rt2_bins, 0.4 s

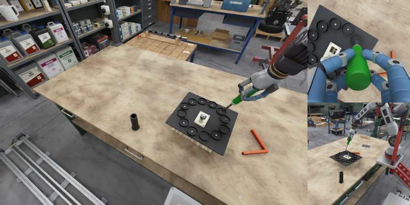R 806 78 276, 20 17 -97, 44 -89 -7, 11, tips 21 -14 144, 18 13 145, -18 4 141, -18 -5 142. Base. Head 30 48. Camera 247 229 684, 58 33 -74, 50 -87 0

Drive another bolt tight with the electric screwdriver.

0 128 129 128 128 128 128 255 128 128 128 128 128 128 128 128 128 128 128 128 128 128 128 128 128
